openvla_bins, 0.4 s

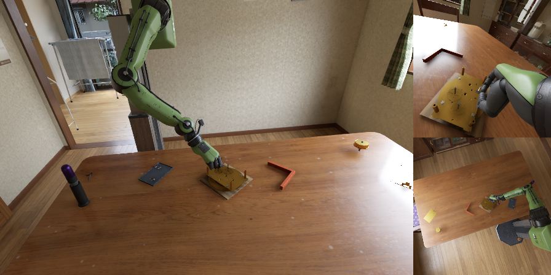R 38 126 936, 25 73 64, 66 35 -66, 0, tips 18 39 106, 19 55 108, 7 45 63, -10 43 56. Base. Camera 1440, -6 -86 -51

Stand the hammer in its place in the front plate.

130 150 141 128 128 128 0 128 128 128 128 128 128 128 128 128 128 128 128 128 128 128
